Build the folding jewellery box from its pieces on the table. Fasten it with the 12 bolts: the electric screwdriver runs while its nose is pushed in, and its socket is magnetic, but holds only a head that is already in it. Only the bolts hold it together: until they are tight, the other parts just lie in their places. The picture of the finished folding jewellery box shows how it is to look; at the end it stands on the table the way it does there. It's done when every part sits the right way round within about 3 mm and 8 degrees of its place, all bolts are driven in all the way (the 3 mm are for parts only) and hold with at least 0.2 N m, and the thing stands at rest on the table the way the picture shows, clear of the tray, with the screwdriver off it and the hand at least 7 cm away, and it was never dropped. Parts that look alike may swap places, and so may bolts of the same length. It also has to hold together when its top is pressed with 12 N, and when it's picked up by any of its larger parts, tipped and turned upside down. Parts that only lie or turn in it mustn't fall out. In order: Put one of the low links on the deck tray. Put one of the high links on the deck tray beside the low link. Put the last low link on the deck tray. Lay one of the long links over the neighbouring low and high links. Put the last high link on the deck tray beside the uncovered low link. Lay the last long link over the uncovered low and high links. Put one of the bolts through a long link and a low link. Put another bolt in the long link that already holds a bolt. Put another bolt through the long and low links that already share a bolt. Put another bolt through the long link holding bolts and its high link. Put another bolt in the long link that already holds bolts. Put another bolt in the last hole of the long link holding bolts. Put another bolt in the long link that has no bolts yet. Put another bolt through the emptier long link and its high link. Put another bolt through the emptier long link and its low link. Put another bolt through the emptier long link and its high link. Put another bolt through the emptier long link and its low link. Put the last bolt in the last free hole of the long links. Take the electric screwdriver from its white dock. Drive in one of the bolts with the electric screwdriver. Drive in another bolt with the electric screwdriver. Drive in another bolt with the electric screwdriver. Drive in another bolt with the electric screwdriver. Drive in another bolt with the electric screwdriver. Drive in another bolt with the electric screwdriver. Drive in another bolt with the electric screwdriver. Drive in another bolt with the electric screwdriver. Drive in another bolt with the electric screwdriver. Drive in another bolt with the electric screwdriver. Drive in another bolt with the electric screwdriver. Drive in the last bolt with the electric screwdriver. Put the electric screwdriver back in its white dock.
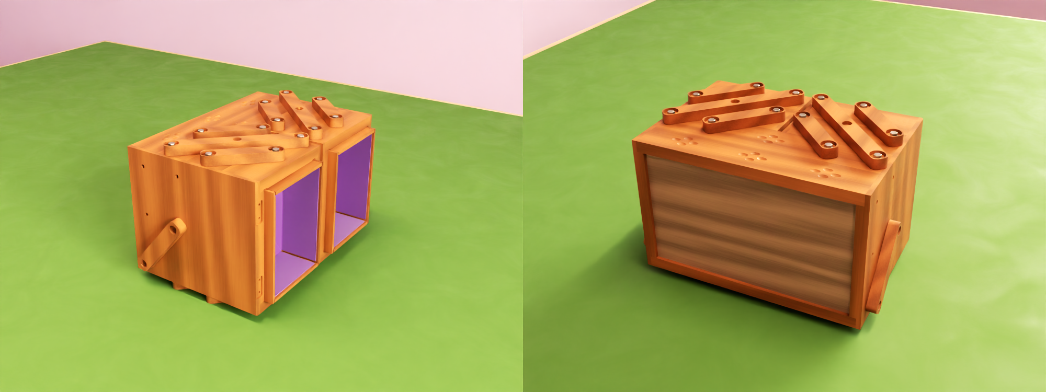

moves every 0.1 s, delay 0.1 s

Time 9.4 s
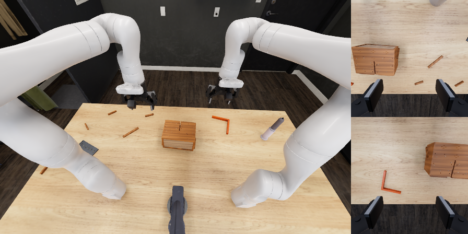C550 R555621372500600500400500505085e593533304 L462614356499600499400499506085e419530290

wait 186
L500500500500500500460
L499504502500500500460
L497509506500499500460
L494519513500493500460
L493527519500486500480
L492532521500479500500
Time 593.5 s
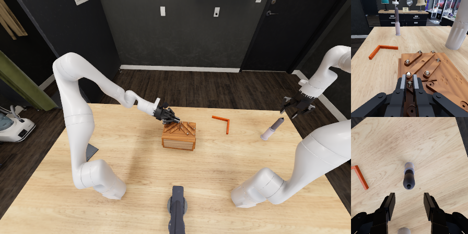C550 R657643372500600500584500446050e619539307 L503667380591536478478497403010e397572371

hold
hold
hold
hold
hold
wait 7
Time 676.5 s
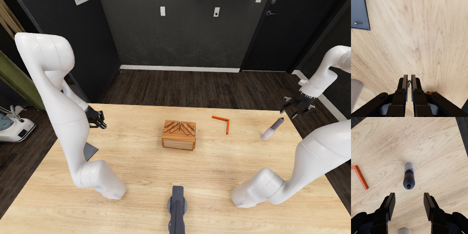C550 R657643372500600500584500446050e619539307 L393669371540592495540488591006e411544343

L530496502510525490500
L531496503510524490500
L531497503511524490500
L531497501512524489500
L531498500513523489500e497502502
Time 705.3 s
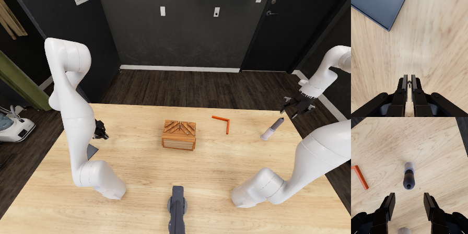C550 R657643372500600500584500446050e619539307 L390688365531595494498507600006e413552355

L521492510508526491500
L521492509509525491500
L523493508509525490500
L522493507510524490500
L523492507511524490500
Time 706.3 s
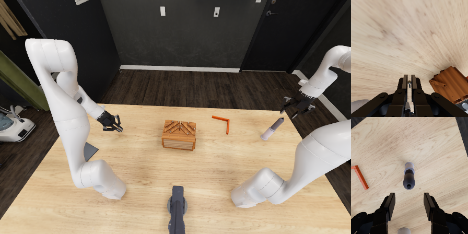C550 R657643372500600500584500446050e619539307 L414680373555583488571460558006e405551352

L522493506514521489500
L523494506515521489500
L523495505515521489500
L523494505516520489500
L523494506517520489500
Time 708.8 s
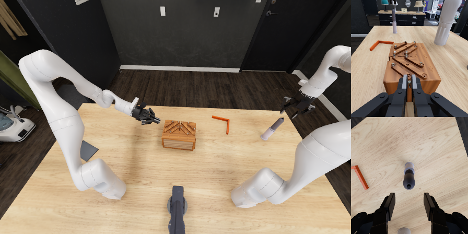C550 R656643372500600500584500446050e619539307 L477660373591534477476500403006e385564360

L515506497
L506508499
L500507500
L499503500
hold
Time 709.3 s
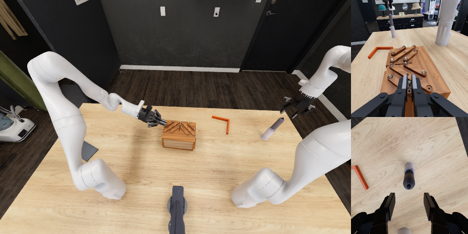C550 R657643372500600500584500446050e619539307 L483663372592532477475504403006e385567363

hold
hold
hold
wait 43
L500503501
L499505502
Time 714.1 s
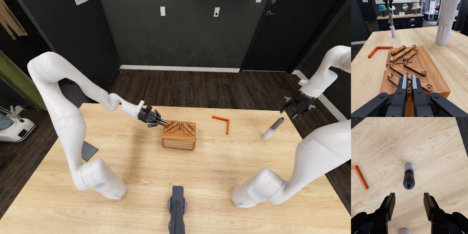C550 R657643372500600500584500446050e619539307 L483664372592533477475504403006e385568363

L499506501
L500504501
L501503500
L501503500
hold
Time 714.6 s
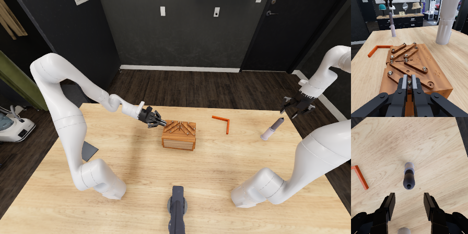C550 R657643372500600500584500446050e619539307 L483666373592533477475504403006e384570364

L501501500
L501501500
L501501500
L500502501
L500502501
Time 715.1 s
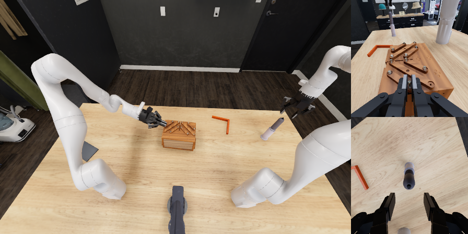C550 R657643372500600500584500446050e619539307 L483667373592533477475503403006e384570365

L500502501
hold
hold
hold
hold
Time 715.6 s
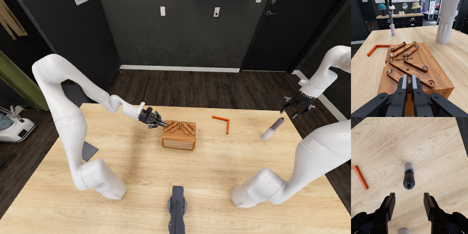C550 R657643372500600500584500446050e619539307 L483667373592533477475503403006e384570365

hold
hold
hold
L500500501501500500514
L500500501501500500504
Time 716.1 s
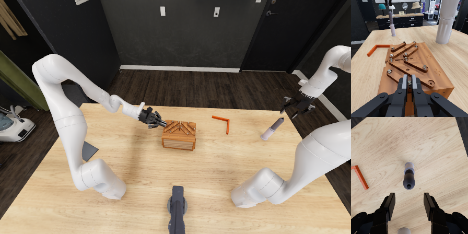C550 R657643372500600500584500446050e619539307 L483667373592533477475504403006e384570365

hold
hold
hold
hold
hold
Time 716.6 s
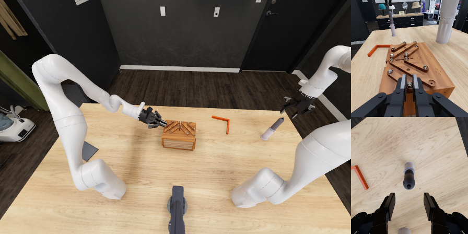C550 R657643372500600500584500446050e619539307 L483667373592533477475504403010e384570365

hold
hold
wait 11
L500498500
L498493500
L491488501499499501500
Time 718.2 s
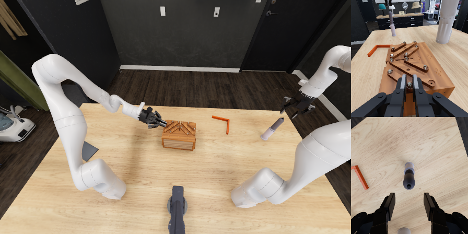C550 R657643372500600500584500446050e619539307 L483666373592533477475504403010e384569364

L475488502496498502500
L463492503492497504500e496485483
L459501504486494508500
L463506503482492510500
L467509504480490512500
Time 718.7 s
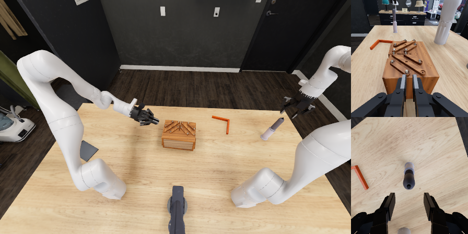C550 R657643372500600500584500446050e619539307 L467663374590538479482487402010e383562357

L472507504479490512500
L476507503479489512500
L476506501479488512500
L476506500480487513500
L475506499480486513500
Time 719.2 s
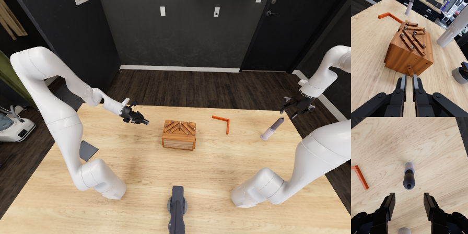C550 R656643372500600500584500446050e619539307 L453667376585549481509451414010e388557353

L475506499480486512500
L474506499481485512500
L474506499481485512500
L474506498481484512500
L474505497482483512500
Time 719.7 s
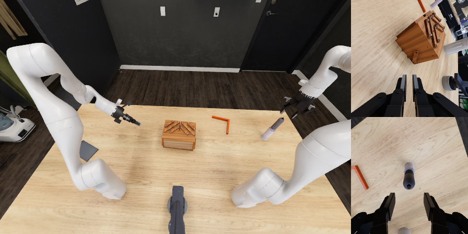C550 R657642372500600500584500446050e619539307 L439670375578561483543430443010e392553350

L474505496482482512500
L474506496482481512500
L474507497483481512500
L474507496483481512500e513496499
L474506496484480512500
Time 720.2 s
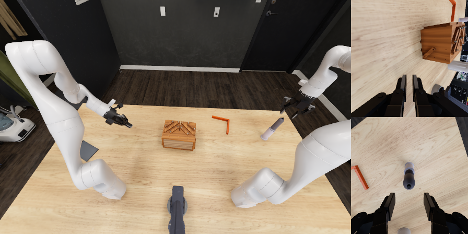C550 R657642372500600500584500446050e619539307 L425673373569572487570430487010e397550348

L474505497485479511500
L474506497485479511500
L474506496485479511500
L474505497486478511500
L474506497487477511500
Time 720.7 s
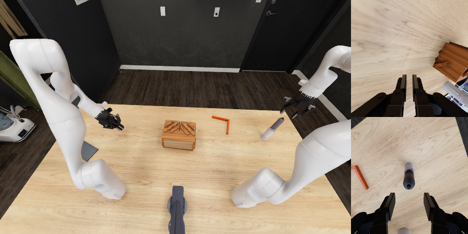C550 R657643372500600500584500446050e619539307 L411676372558581490578449535010e402549348

L476507495488477510500
L476506495488477510500
L474506495489476510500
L473505496489476510500
L472506495490475510500
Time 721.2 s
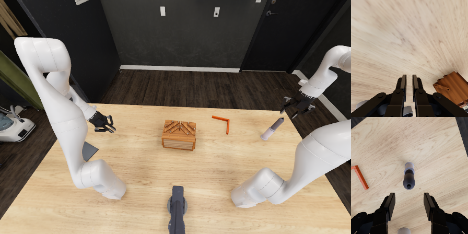C550 R657643372500600500584500446050e619539307 L398679369546589494560474575010e405548348

L473506496491475510500e509502506
L473506496491475510500
L474506495492475509500
L473507494493474509500
L473507493494474509500
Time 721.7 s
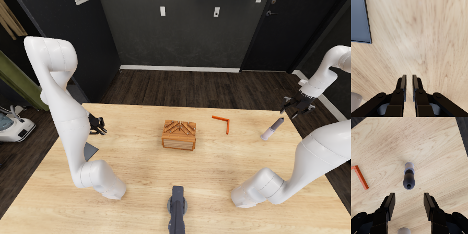C550 R657643372500600500584500446050e619539307 L383682367532595498521495598010e408550351

L474507494494474508500
L475506493495473508500
L474505493496473508500
L474505494497473508500
L475506493497473508500e505507510
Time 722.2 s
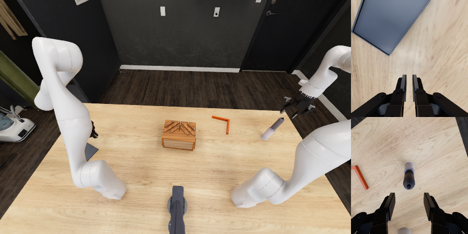C550 R657643372500600500584500446050e619539307 L369686363518598501471504596010e409552354

L476506492498473508500
L476505491499473507500
L474505490500472507500
L472506488501472507500
L466507486501474507500
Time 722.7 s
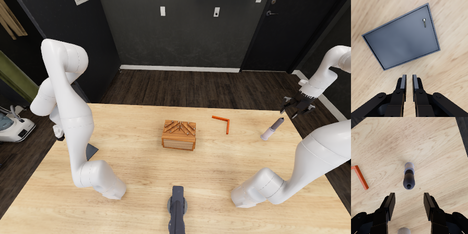C550 R657643372500600500584500446050e619539307 L355689359504600504428500569010e409556359

L463509484501477506500e481513511
L465510485502484504500
L473510489501491502500
L484509493
L493508497
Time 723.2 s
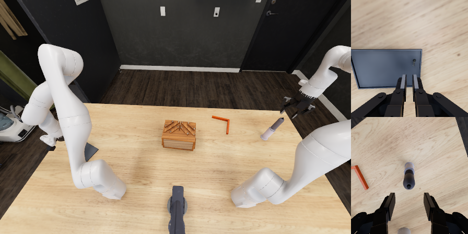C550 R657643372500600500584500446050e619539307 L339694352495600506410493544010e398562363

hold
L499501500
hold
hold
hold
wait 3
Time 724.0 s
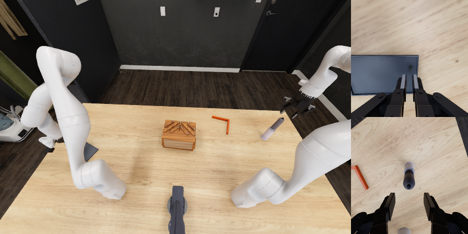C550 R657643372500600500584500446050e619539307 L338695351495600506411493544010e397562363

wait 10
L500501499
L498503497501501502500
L495506494501501505500
L494507494501502507500
L495509494500502506500
L496508495500501504500
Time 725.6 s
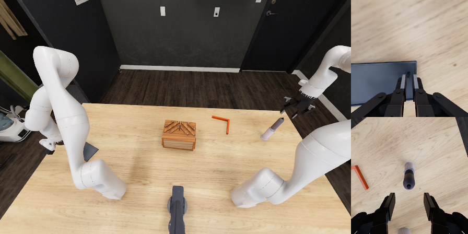C550 R657643372500600500584500446050e619539307 L335698349487599507413485546010e395562361

L499508498
L500507500
L500507500
L500504499500496496500
L502501498500493491500
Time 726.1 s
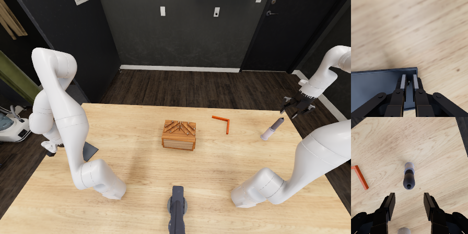C550 R657643372500600500584500446050e619539307 L335702349487599507412486545010e393563362

L503502497499495492500
L503504496499498496500
hold
hold
hold
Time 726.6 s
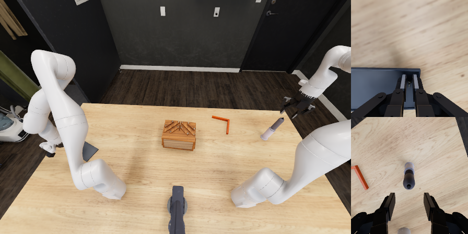C550 R656643372500600500584500446050e619539307 L335702348494600506409492541010e390565363

L502503498499500499490
hold
hold
hold
hold
hold
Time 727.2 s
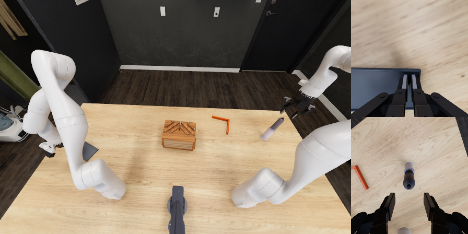C550 R656643372500600500584500446050e619539307 L335702348494600506409492540006e390565363

hold
hold
L501503499500500500500
hold
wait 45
L502499500
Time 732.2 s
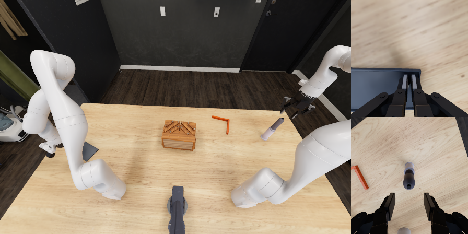C550 R656643372500600500584500446050e619539307 L335702347494600507409492540006e390565363

L502493500
L510485506499502499500
L523479513499506498500
L534480521498514497500e537486498
L537485523498522495500
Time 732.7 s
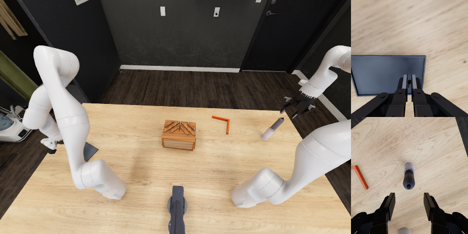C550 R656643372500600500584500446050e619539307 L344694352497600506413495549006e401560361

L534490522498527493500
L530493519499528493500
L527494515500528492500
L526492513501528492500
L525492510502527492500
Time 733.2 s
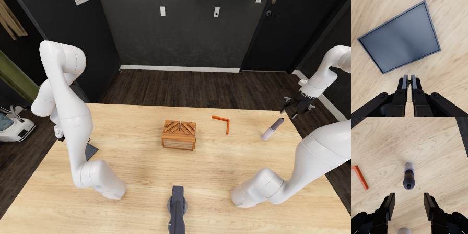C550 R657643372500600500584500446050e619539307 L360690362512599502448504585006e407555358

L526494509502527492500e500496495
L527495508503527492500
L528495509504527492500
L527494508505527491500
L528493507505527491500
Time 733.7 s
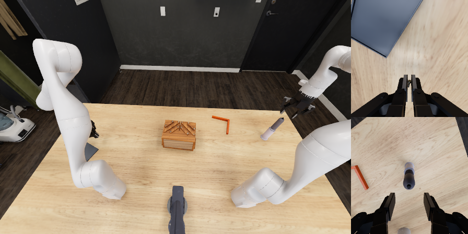C550 R656643372500600500584500446050e619539307 L375687366526597498497502600006e406553354

L528492507506526491500
L529492506507526491500
L528493505508525490500
L528493505509525490500
L528493505509525490500
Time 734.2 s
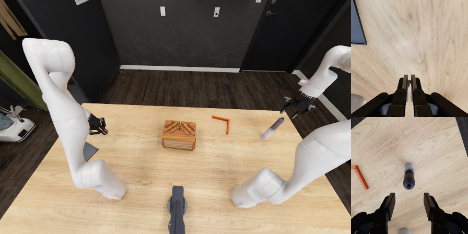C550 R657643372500600500584500446050e619539307 L390683369540591495543486589006e404550351

L529492505510525490500e497499498
L528493503511524490500
L528493503511524489500
L527494503512523489500
L527494504513523489500
